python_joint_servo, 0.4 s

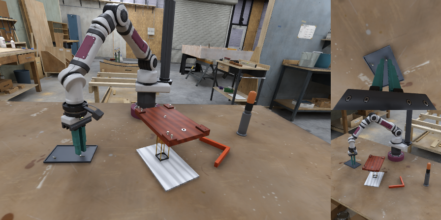R joints 32 48 91 -14 48 79, 379 -241 33, -1 -2 -100, 85 -53 0, 10. Camera 910 -54 407, -91 16 -38, 15 99 7
arm.servo_j([0.555, 0.839, 1.589, -0.252, 0.831, 1.383])
arm.gripper.move(0.010)

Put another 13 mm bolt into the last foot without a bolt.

arm.servo_j([0.555, 0.834, 1.597, -0.254, 0.811, 0.914])
